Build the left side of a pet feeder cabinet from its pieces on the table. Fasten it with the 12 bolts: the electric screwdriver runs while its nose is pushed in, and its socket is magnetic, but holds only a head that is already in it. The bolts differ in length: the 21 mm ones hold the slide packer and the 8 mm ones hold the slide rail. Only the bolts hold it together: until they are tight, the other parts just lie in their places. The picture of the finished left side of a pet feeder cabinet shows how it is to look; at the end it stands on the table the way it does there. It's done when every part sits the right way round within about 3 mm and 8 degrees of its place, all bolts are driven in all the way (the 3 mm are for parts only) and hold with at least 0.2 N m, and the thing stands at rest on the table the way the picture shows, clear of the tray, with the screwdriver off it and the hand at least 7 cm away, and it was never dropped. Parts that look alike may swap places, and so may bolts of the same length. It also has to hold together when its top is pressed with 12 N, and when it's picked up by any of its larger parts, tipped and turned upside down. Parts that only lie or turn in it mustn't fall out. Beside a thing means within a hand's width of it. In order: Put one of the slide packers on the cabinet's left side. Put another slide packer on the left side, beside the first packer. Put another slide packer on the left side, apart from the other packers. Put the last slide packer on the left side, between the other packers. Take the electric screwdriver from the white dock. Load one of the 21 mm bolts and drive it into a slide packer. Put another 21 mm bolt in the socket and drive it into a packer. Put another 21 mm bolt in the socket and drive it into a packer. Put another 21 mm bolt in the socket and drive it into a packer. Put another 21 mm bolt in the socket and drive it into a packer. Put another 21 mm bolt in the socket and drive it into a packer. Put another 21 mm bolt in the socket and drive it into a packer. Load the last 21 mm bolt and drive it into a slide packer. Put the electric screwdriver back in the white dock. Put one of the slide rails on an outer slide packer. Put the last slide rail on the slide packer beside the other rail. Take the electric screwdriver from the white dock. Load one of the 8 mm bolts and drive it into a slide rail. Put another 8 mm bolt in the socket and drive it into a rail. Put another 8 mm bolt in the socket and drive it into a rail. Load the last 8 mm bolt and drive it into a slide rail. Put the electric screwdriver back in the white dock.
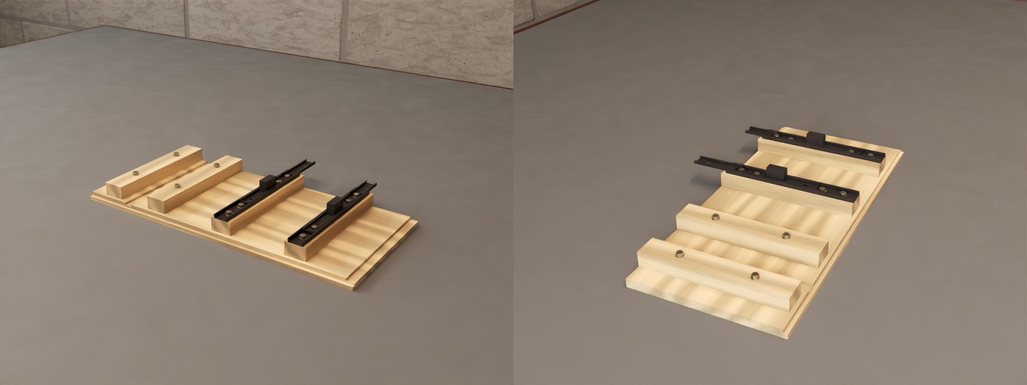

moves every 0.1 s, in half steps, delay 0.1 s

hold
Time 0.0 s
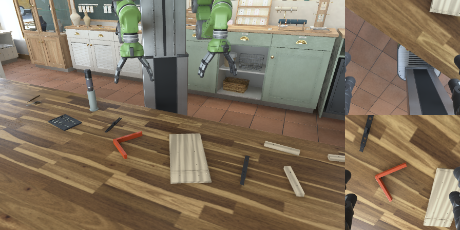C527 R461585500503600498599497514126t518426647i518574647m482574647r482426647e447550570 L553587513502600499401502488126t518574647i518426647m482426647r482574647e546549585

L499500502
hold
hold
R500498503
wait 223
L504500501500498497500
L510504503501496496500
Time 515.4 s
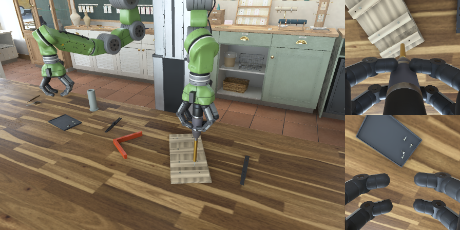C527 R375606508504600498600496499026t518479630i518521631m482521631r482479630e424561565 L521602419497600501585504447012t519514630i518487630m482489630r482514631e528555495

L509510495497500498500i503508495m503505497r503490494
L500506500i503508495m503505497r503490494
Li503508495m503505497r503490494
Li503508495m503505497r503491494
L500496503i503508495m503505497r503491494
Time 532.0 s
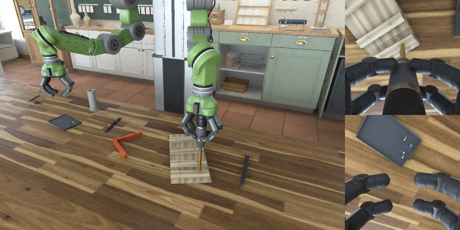C527 R375606508504600498600496499026t518479630i518521631m482521631r482479630e424561565 L523611419498600500585502447012t519514630i518487630m482489630r482513631e529560495

L500502503i503508495m503506496r503491495
L500506503i503508495m503506496r503491495
L500496503i503508496m503506497r503491495
Li503508496m503506497r503491495
Li503508496m503506497r503491495
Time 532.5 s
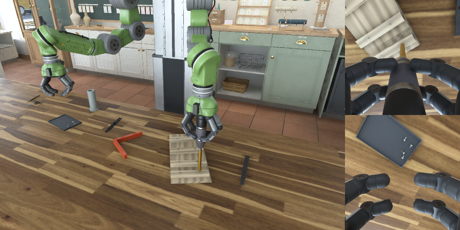C527 R375606508504600498600496499026t518479630i518521631m482521631r482479630e424561565 L523611419498600500585502447012t519514630i518487630m482489630r482513631e529560495

Li503508495m503506496r503491495
Li503508495m503506496r503491495
Li503508495m503506496r503491495
Lt499496498i503509495m503508496r503490494
L500502503t499495497i503511494m503509495r503489493
L499506504i503511494m503509495r503488493
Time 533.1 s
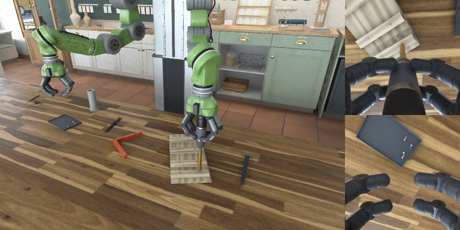C527 R375606508504600498600496499026t518479630i518521631m482521631r482479630e424561565 L523611419498600500585501447012t518515630i518487630m482488630r482513631e529560496

L499508504t500495497i503511494m503509495r503488493
L499508504i503511494m503509495r503488493
L500508503i503511494m503509495r503488493
L500510503i503511494m503509495r503488493
L500510503i503511494m503509495r503488493
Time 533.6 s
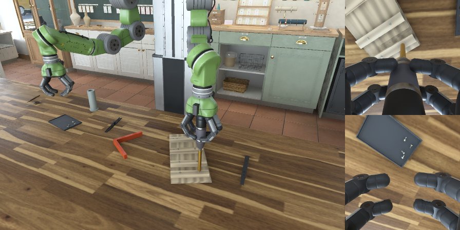C527 R375606508504600498600496499026t518479630i518521631m482521631r482479630e424561565 L523611419498600500585501447012t518514630i518487630m482489630r482513631e529561496

L502510504i503511494m503509495r503488493
Li503511494m503509495r503488493
L501510506i503511494m503509495r503488493
Li503511494m503509495r503488493
L502512504i503511494m503509495r503488493
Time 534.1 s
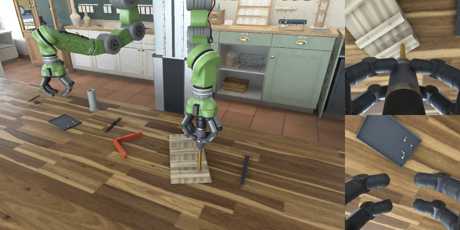C527 R375606508504600498600496499026t518479630i518521631m482521631r482479630e424561565 L523612419498600499585501447012t518514629i518487630m482489630r482513630e529561496

Li503511494m503509495r503488493
Li503511494m503509495r503488493
Li503511494m503509495r503488493
L500512503i503511494m503509495r503488493
Li503511494m503509495r503488493
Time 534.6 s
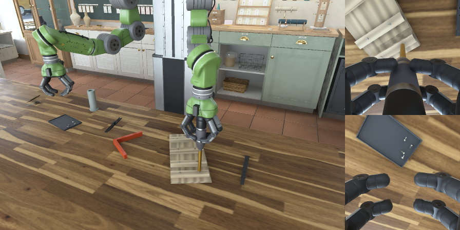C527 R375606508504600497600496499026t518479630i518521631m482521631r482479630e424561565 L523612419498600499585501447012t518515629i518487630m482489630r482513630e529561496

Li503511494m503509495r503488493
L501510506i503511494m503509495r503488493
Li503511494m503509495r503488493
Li503511494m503509495r503488493
L502510504i503511494m503509495r503488493
